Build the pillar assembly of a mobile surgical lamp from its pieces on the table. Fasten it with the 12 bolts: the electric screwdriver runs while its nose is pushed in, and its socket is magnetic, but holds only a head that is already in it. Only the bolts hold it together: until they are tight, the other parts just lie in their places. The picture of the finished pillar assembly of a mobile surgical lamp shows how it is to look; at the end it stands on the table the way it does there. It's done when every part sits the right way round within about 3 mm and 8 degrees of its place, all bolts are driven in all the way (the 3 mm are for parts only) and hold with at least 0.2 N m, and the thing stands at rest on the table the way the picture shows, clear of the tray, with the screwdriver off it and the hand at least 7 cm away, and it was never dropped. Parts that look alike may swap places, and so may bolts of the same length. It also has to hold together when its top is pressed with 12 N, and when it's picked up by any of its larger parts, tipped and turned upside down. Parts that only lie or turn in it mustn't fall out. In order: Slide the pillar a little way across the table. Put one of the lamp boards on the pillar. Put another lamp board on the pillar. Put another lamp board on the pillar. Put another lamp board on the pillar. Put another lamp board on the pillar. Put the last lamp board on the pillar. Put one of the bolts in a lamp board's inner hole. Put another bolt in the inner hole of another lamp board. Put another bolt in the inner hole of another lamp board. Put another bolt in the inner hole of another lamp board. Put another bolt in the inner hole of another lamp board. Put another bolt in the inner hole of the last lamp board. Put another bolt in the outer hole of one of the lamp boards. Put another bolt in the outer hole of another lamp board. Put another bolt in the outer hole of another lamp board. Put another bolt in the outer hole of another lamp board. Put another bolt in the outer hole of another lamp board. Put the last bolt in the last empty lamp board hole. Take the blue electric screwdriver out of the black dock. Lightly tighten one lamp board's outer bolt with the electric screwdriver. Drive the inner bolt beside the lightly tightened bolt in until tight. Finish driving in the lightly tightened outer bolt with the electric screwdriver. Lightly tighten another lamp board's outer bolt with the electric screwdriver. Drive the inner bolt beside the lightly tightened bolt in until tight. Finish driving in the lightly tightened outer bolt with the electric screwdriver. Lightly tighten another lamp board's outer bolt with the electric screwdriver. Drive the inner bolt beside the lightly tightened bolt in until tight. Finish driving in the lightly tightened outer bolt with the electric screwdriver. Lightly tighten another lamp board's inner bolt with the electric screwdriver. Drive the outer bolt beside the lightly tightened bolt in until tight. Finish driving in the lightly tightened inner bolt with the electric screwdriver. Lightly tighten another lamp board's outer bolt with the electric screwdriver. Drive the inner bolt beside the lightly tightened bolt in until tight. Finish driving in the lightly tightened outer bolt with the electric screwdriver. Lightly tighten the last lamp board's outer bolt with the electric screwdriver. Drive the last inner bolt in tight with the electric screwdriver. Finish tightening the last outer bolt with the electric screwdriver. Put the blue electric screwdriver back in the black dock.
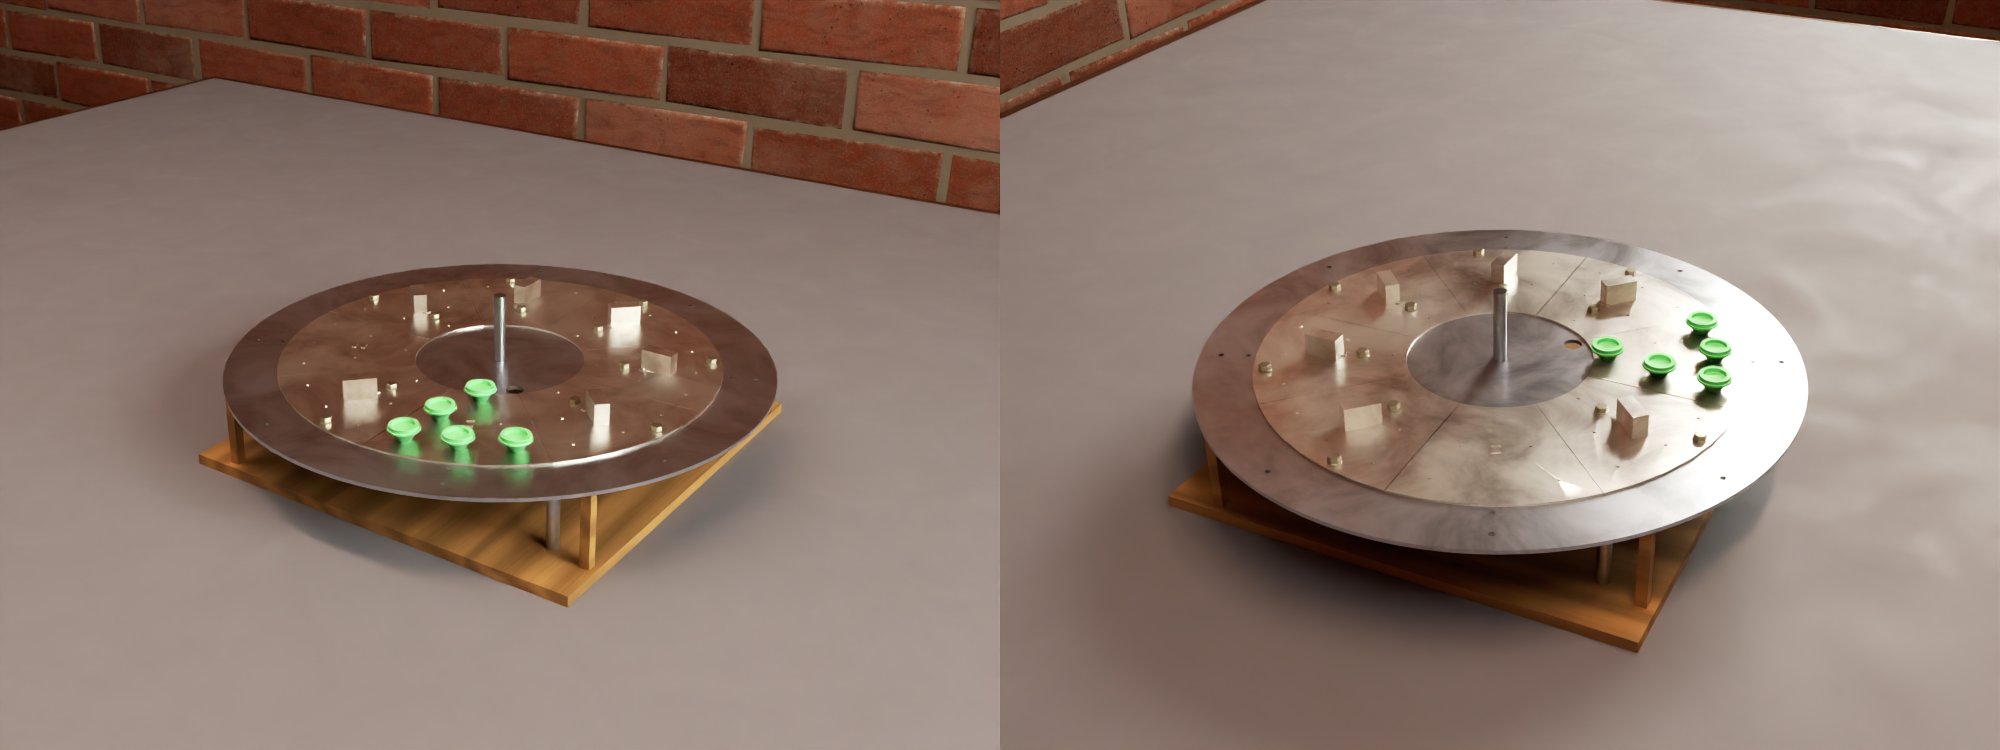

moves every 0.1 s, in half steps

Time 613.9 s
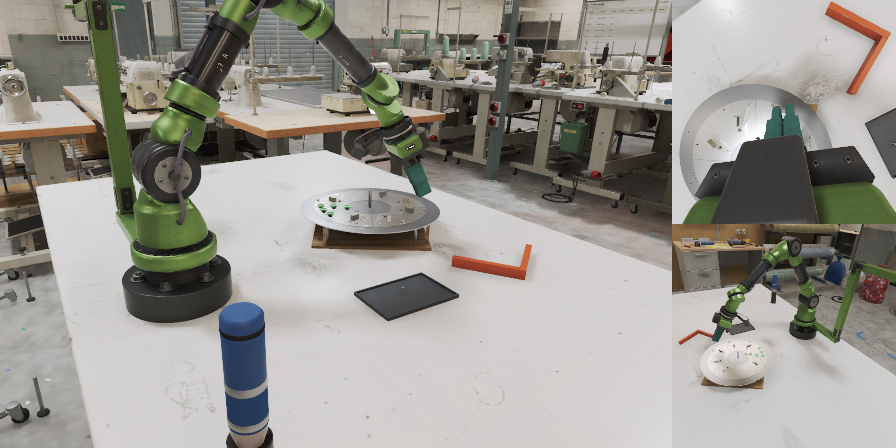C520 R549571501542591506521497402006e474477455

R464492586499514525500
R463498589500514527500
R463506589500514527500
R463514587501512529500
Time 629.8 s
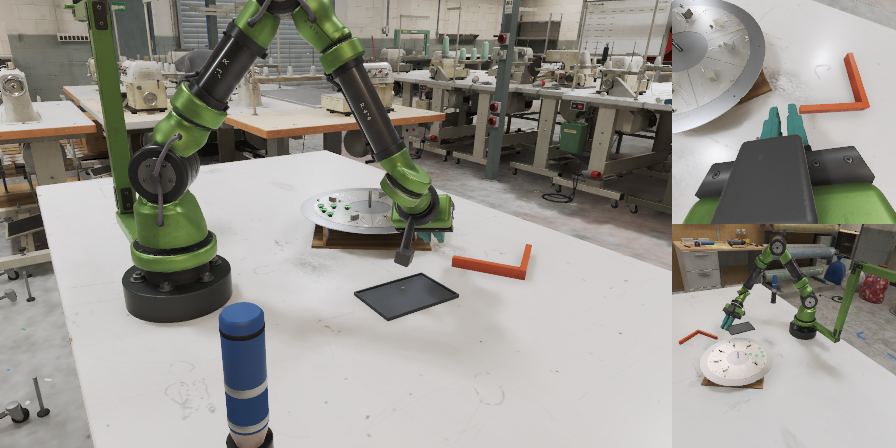C520 R549581461533563570594485470013e487481431

R462514450505464506500
R459516444504466509500
R458518441503466512500
R458518442502470513500
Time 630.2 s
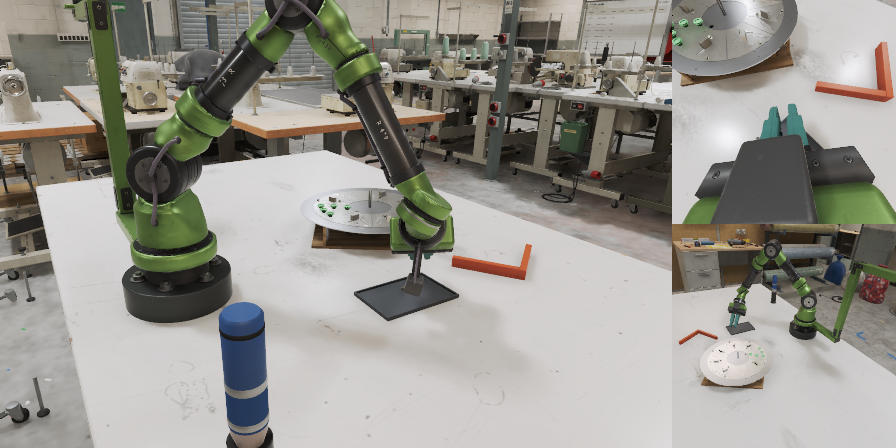C520 R540585449509561578600492495013e493487423

R461516448500474513500
R469512459499480512500
R478510473499486507500
R488506486
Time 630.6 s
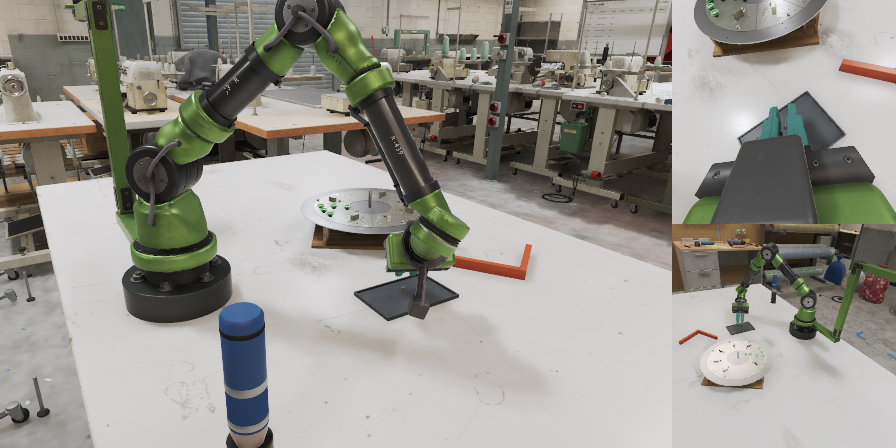C520 R533587440492562578599500510013e497491419

hold
hold
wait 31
R500502500
R502506499
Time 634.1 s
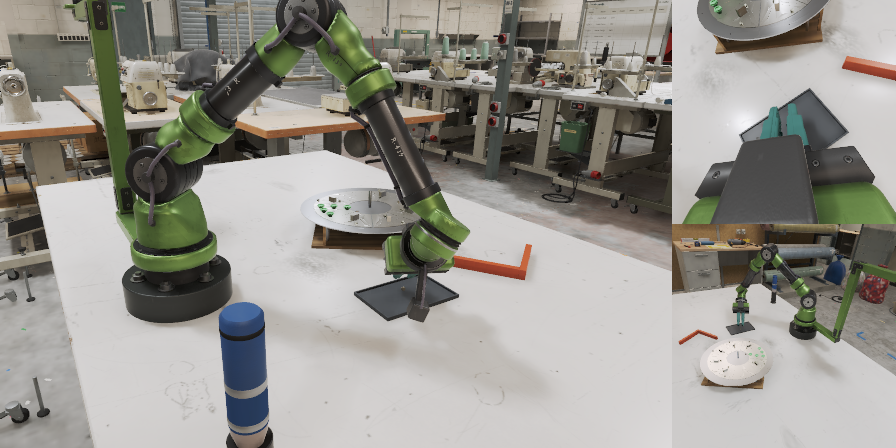C520 R533588439492562578599500511013e497491419

R502512499
R500518500
R500520500
R502516499
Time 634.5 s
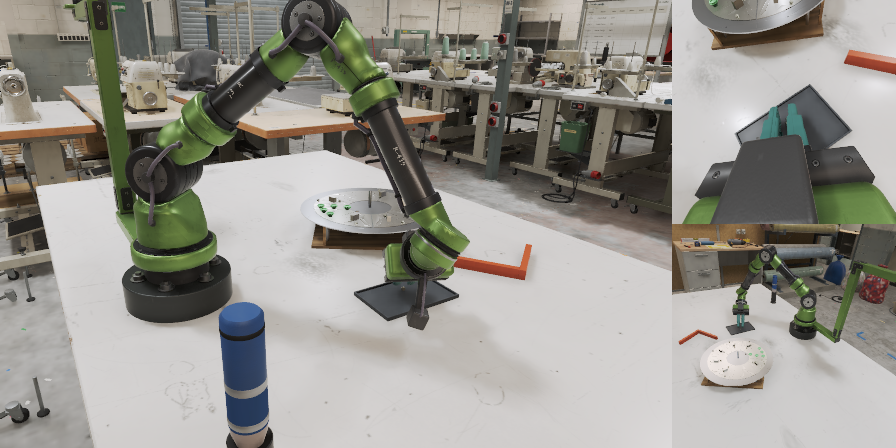C520 R533591439492562578599500511013e499493418

R502510499
R500508500
R500506500
hold
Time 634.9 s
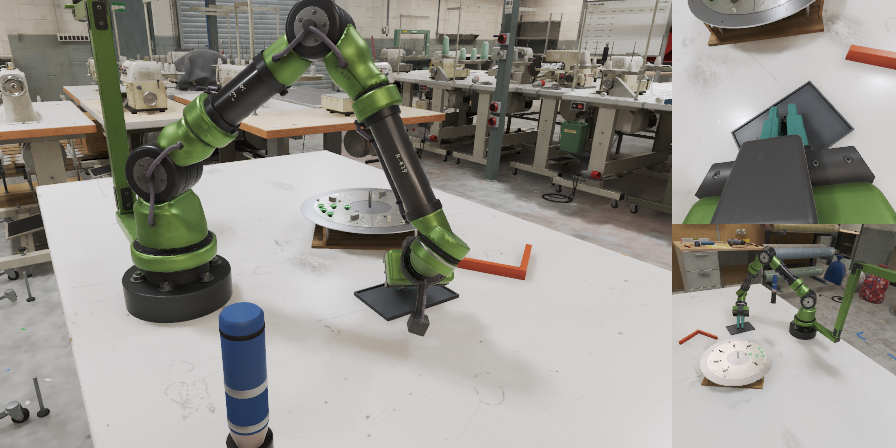C520 R533593439492562578599500511013e500494418

hold
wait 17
R500500500501500502487
hold
hold
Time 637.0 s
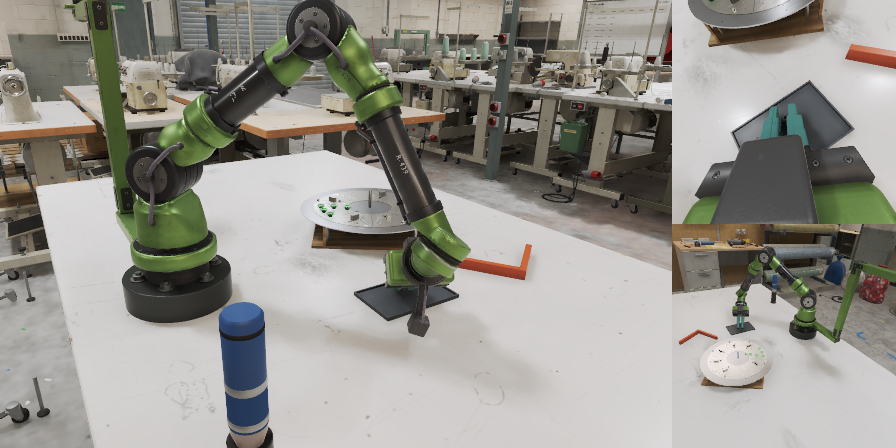C520 R533593439491561578599500511013e500495418

hold
hold
hold
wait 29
R500496500
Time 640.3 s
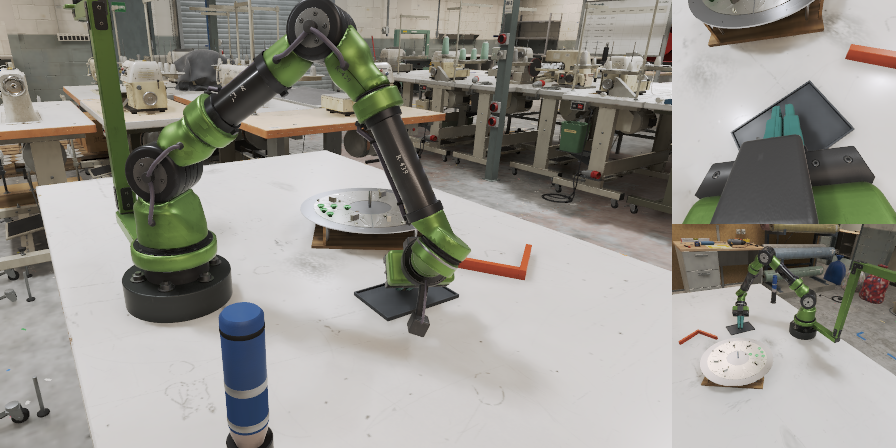C520 R533593439491561578599500511006e500495418

R500492500
R500484500
R501480502499502498500
R504478509499502494500
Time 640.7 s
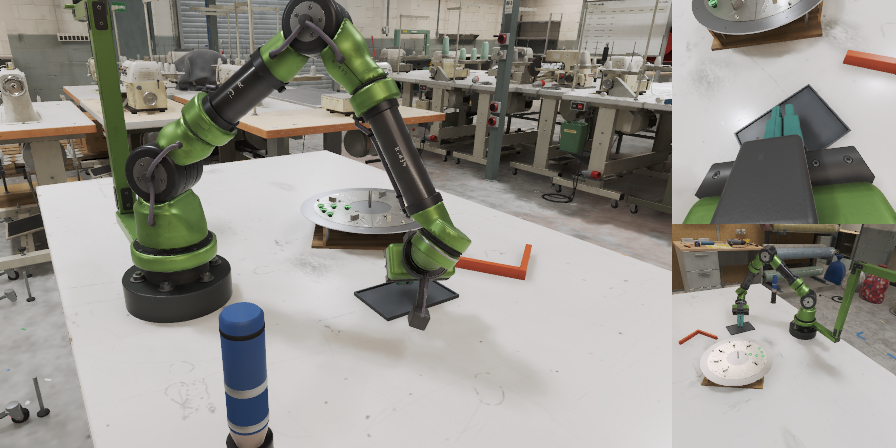C520 R533590439492562578599500510006e498492419

R511476517501502488500
R519474526501504479500
R526476534498506474500
R528478540497508470500
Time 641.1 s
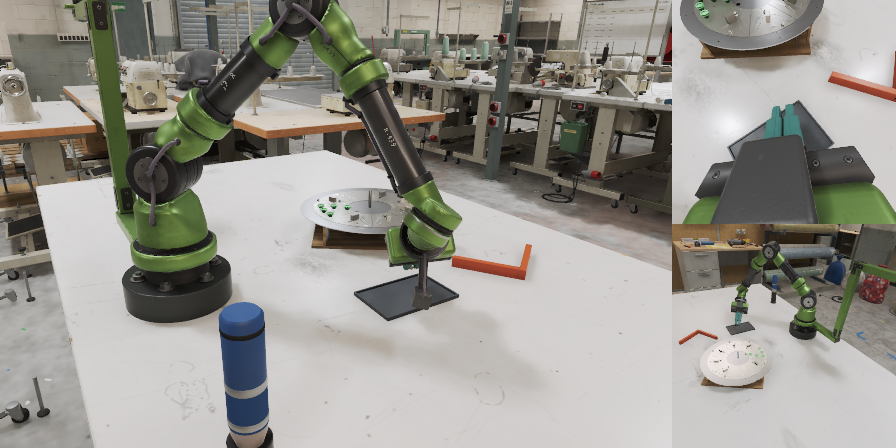C520 R537585445503562578599486507006e494487421

R528480540495508467500
R527482538492510466500
R526484539489510468500
R520488537483510470500
